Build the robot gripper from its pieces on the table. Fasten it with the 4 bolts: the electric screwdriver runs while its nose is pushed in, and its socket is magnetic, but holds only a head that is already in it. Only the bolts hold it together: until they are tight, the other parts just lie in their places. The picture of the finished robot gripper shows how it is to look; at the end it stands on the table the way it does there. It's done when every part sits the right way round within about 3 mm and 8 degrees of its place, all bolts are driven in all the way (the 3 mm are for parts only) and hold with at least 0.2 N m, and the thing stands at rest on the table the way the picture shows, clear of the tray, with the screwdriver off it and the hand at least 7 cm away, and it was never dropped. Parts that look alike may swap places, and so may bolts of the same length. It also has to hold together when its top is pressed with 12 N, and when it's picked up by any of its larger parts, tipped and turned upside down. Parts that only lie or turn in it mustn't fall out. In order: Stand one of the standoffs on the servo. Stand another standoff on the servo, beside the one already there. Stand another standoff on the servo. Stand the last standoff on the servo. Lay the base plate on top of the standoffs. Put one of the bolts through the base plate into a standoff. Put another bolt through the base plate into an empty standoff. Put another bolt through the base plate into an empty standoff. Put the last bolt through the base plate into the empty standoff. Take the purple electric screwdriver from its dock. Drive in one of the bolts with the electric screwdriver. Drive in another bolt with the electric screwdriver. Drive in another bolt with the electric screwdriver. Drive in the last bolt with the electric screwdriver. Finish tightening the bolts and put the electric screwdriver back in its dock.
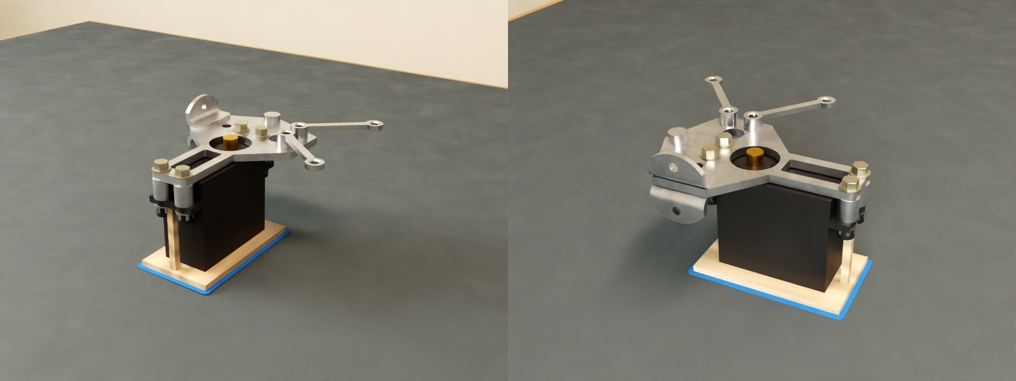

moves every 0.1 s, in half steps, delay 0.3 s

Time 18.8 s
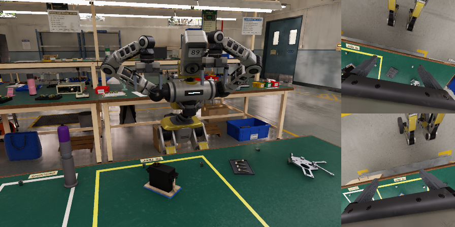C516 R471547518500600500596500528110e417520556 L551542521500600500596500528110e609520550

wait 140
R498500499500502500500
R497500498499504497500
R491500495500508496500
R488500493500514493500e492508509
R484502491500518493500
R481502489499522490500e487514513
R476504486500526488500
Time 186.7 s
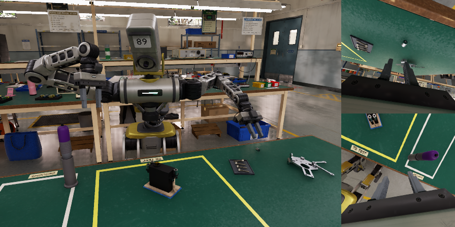C516 R422554458503597476442482421052e355522493 L602601492522568430595502531030e569544597

L497524501
hold
L500500500
hold
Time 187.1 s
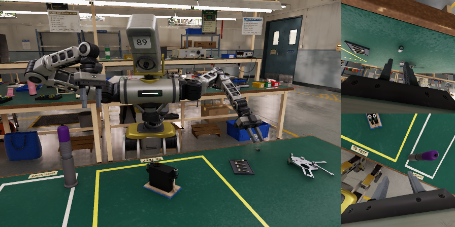C516 R422554458503597476442482421052e355522493 L603607493523564427595500530030e570539595

hold
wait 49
L500500500500502500500
L500506500500506500500e517460480
L502514501501510498500
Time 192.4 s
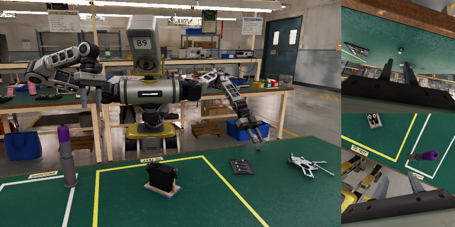C516 R422554458503597476442482421052e355523493 L603607493523564427595500530030e570540595

L502522501500512500500
L500528500500512500500
L500532500500508500500e526492471
L500528500500504500500
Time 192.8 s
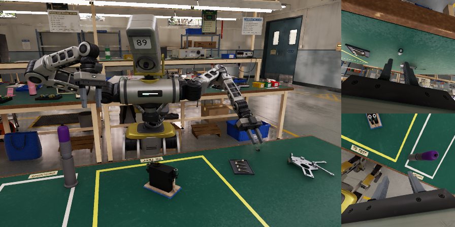C516 R422554458503597476442482421052e355523493 L603608493520564426597499526030e573534592

L502514501
hold
hold
L500500500
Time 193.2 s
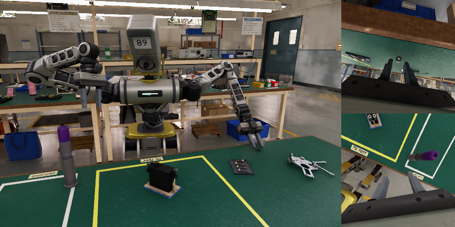C516 R422554458503597476442482421052e355523493 L603614493516564425598500520030e579530585

hold
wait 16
L498502499
L496506495
L494506494500500500481
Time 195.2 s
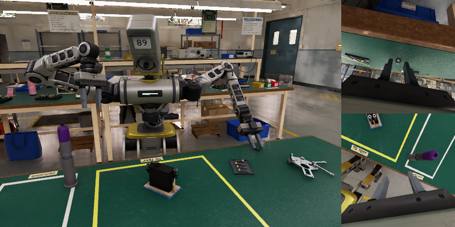C516 R422554458503597476442482421052e355523493 L603615493516564425598500520030e579530585

hold
hold
hold
hold
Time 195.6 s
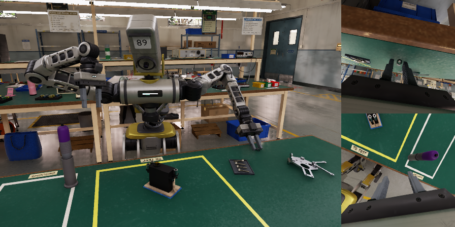C516 R422554458503597476442482421052e355523493 L603616493516564425598500520014e578534587

L500500500500500500496
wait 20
L500494500
L502478501
L500464496
L498454480
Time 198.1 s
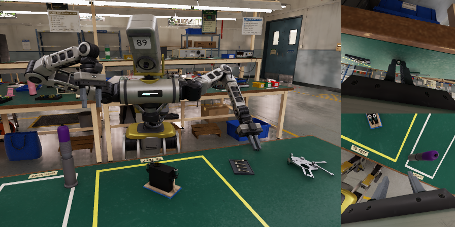C516 R422554458503597476442482421052e355523493 L603616493516564425598500520013e578534587

L496446460e499478490
L489440440
L476440426
L464442419
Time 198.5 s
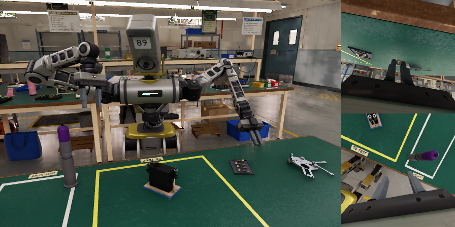C516 R422554458503597476442482421052e355523493 L602607490516565425598500520013e578526584

L455446418
L446452422
L439456427501500503500
L434464427507498511500
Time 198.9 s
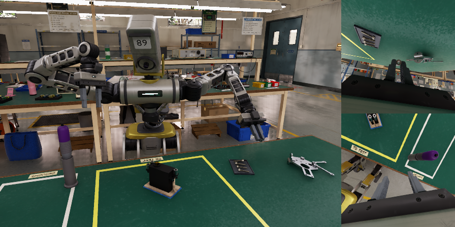C516 R422554458503597476442482421052e355523493 L596595474516565425598500520013e581533583

L429470423514496520500
L426474424520496526500
L427474427522496529500
L425478430526494531500
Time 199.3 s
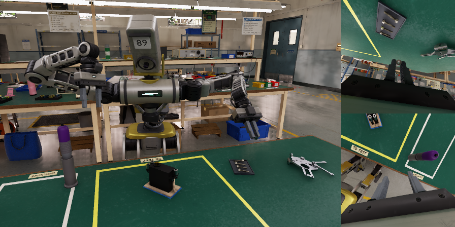C516 R422554458503597476442482421052e355523493 L583586458513568428598504521013e592541570

L422484431527492532500
L417488433530490532500e491528346
L415490436533490531500
L410492440536488530500
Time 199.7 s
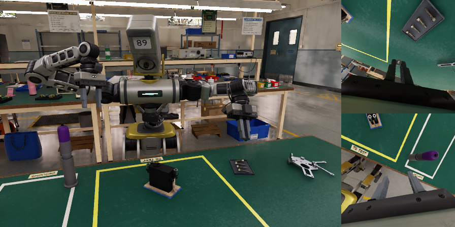C516 R422554458503597476442482421052e355523493 L567581442499581441594522528013e602549541

L409496442537488531500e450504368
L407498441540486530500
L407498441542486527500
L408502448545484526500
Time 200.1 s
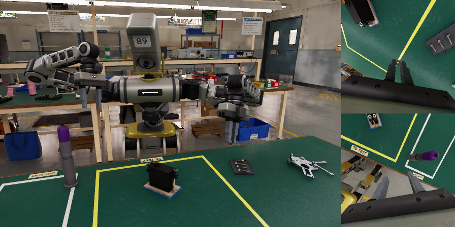C516 R422554458503597476442482421052e355522493 L548579429482591463584534543013e597555509

L408506455549484527500
L408508460550484525500
L405514465552484521500
L406526475553484517500
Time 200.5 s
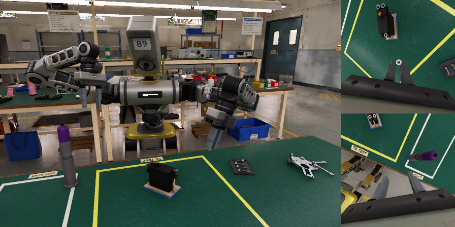C516 R422554458503597476442482421052e355523493 L529579417466593491571532563013e582554484

L411534485550486513500
L430542496541490510500
L451546501531492507500
L474546501
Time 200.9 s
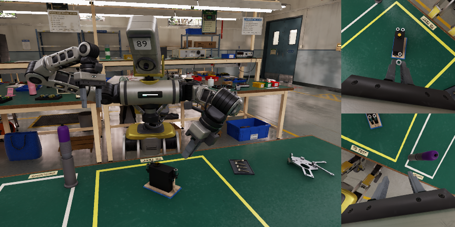C516 R422554458503597476442482421052e355523493 L508583411451584523559513579013e558553467

L492540498504498500500
L501524498
hold
L503502499500500500500
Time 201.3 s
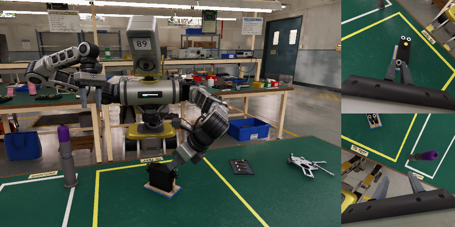C516 R422554458503597476442482421052e355523493 L499593411447577535555500583013e542556462

L503500499
hold
hold
hold
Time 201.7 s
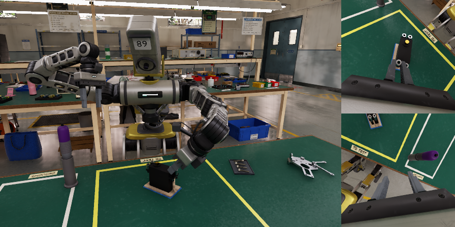C516 R422554458503597476442482421052e355523493 L499595411446577536555500583013e541557462

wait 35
L498502499
L498504499
L498506499
L498508499
L498510499
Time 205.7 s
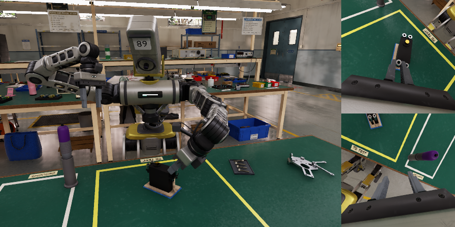C516 R422554458503597476442482421052e355523493 L499595410446577536555500583013e541557462

L499510497
L500508500
L500506500
L500508500
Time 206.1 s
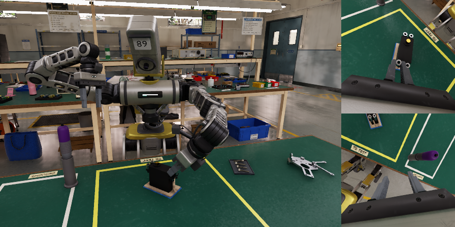C516 R422554458503597476442482421052e355523493 L499597410446577536555500583013e540558462

L500508500
L500506500
L503504499
L500506500
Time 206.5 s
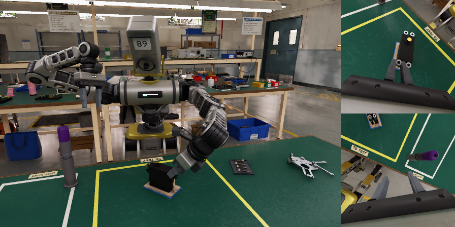C516 R422554458503597476442482421052e355523493 L499598410446577536555500583013e540559462

L500506500
L499506502
L499506502
L500506500
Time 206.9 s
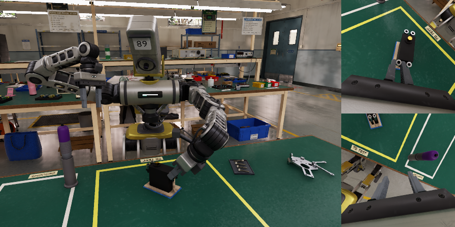C516 R422554458503597476442482421052e355523493 L499600410446577536555500583013e540559462

L500500500
hold
hold
hold
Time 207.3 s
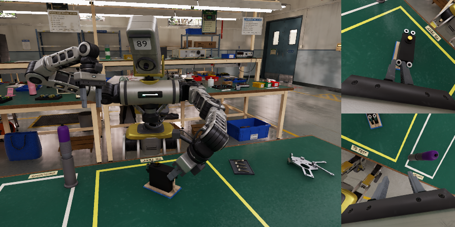C516 R422554458503597476442482421052e355523493 L499600410446576536555500583013e540560462

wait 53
L503500499
hold
hold
hold
hold
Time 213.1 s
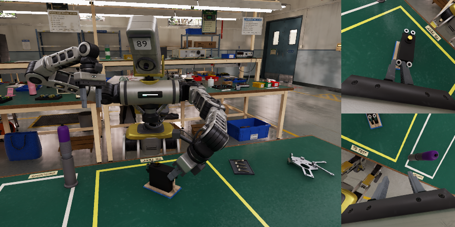C516 R422554458503597476442482421052e355523493 L499600410446577536555500583013e540560462

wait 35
L500500500502500501514
L500500500502500501504
hold
hold
hold
L503496499
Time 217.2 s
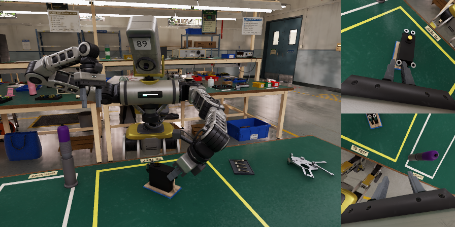C516 R422554458503597476442482421052e355523493 L499600410446576536555500583017e539559462

L506492497
L509488493
L510486492
L510486492
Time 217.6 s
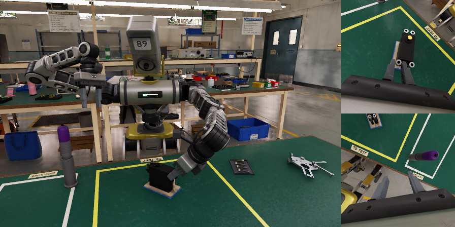C516 R422554458503597476442482421052e355523493 L500600410446576536555499583017e539559462

L509488493
L508490495e469480498
L505492499
L504494500e509500501
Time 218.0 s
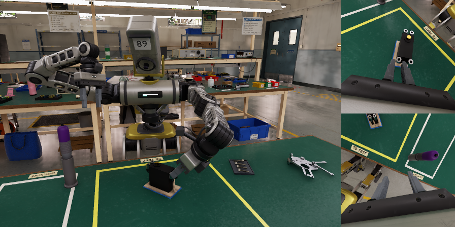C516 R422554458503597476442482421052e355523493 L502597408446576536555500583017e535556461

L502498501500500500517
L504500505
L508500510500500500523
L511500513
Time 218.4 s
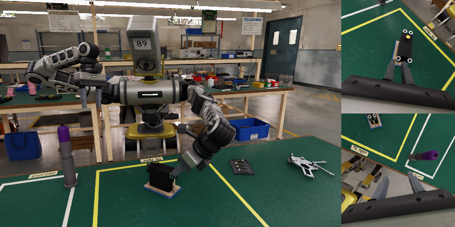C516 R422554458503597476442482421052e355523493 L503595408446576536555500583017e531553460

L508500514500500500506
L505500512
hold
L496502502
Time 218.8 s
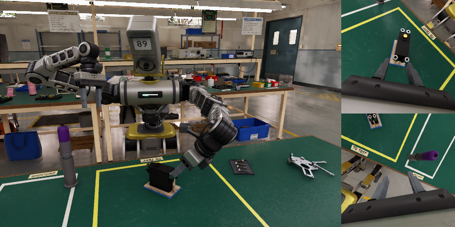C516 R422554458503597476442482421052e355523493 L504595410446576536555500583052e541557462

L494508503
L490514506
L487516506
L490514506
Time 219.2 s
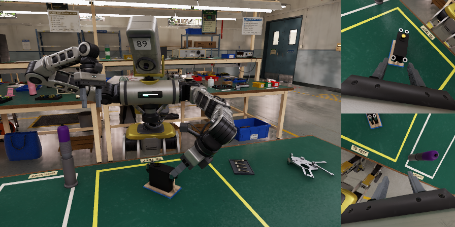C516 R422554458503597476442482421052e355523493 L504596412446576536555500583052e545558463

L492510505
L495510504
L496508502
L501504503
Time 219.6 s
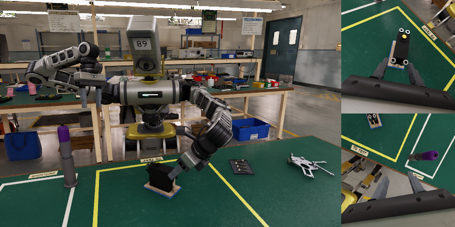C516 R422554458503597476442482421052e355523493 L502598413446576536555500583052e546561463

L501500505
L503500506
L504500505
L504500505
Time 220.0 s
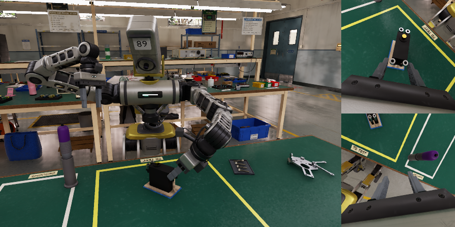C516 R422554458503597476442482421052e355523493 L502600414446576536555500583052e547562464

L504500505
L502502504
L503500502
hold
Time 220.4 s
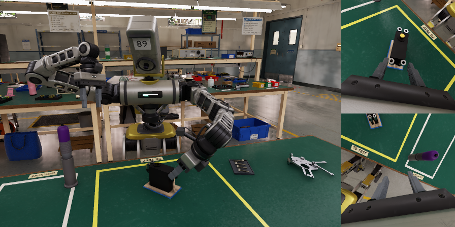C516 R422554458503597476442482421052e355523493 L502600415446576536555500583052e550563465

hold
hold
hold
hold
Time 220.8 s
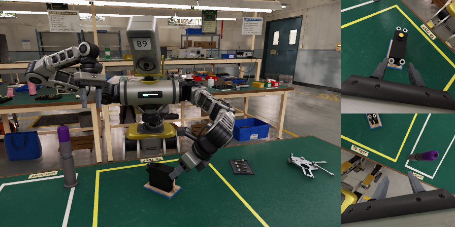C516 R422554458503597476442482421052e355523493 L503600415446576536555500583052e551563465

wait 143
L499500502
hold
L499500502
L499500502
hold
hold
hold
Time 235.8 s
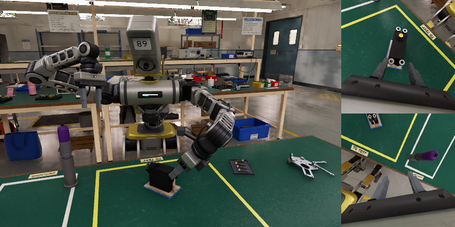C516 R422554458503597476442482421052e355523493 L503600415446576536555500583052e551563465

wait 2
L498498499500496500500
L499498497500492500500
L499500495499486502500
L499502495499482502500
L501500494500478500500
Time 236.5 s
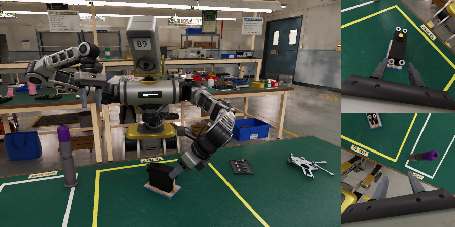C516 R422554458503597476442482421052e355523493 L503600416446576535554499584052e552563465

L501500494500478500500
L499500495500480500500
L498500496500486500500
L499500497
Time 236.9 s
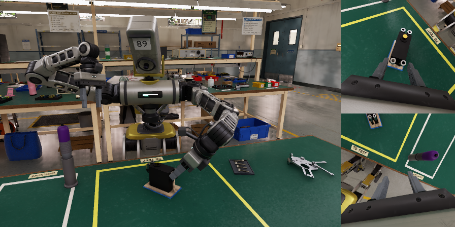C516 R422554458503597476442482421052e355523493 L502600414441576528543500590052e556565467

L500500496
L497500494
L497500494
L499500495
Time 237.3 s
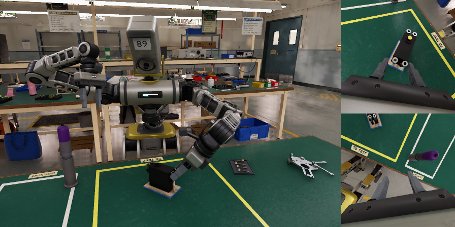C516 R422554458503597476442482421052e355523493 L502600413439576522534500594052e559566469

L498500496
L498500496
L498500496
hold
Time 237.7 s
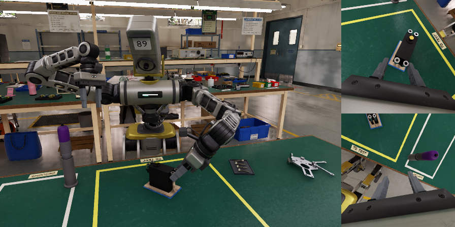C516 R422554458503597476442482421052e355523493 L502600412439576522534500594052e558566468

hold
hold
hold
hold
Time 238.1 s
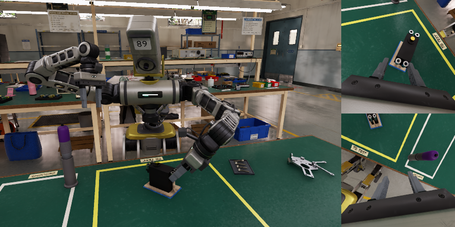C516 R422554458503597476442482421052e355523493 L501600412439576522534500594052e557566468

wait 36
L502500501
L505498503
L508492502
L512488500
L511482497
L510482499
